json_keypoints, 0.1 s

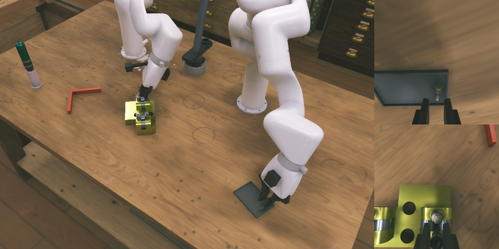R 347 -5 112, 28 -32 -90, -75 -66 1, 15. L 474 589 56, 31 -12 -94, 37 93 0, 18. Camera 1063 694 947, -57 -39 -72, -57 82 1
{"right": {"points": [313.2, 34.5, 220.1, 359.7, 7.2, 111.4, 333.3, -16.2, 111.7]}, "left": {"points": [435.9, 603.9, 169.0, 480.7, 607.1, 56.1, 466.3, 571.4, 55.9]}}

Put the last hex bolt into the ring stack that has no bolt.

{"right": {"points": [313.7, 34.9, 214.1, 357.6, 5.2, 105.5, 336.4, -13.5, 105.8]}, "left": {"points": [436.4, 607.2, 160.1, 481.3, 609.0, 47.2, 465.8, 573.8, 47.0]}}
